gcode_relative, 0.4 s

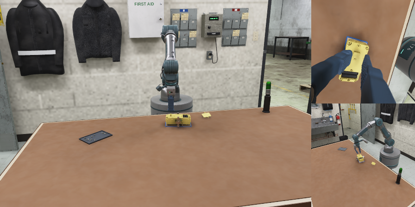R 520 163 108, -19 -7 -98, -93 -30 21, 27. Base. Camera 1881 606 550, -89 -35 -28, -36 93 -2

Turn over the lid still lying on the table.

G91 G1 X0.2 Y-0.2 Z1.4
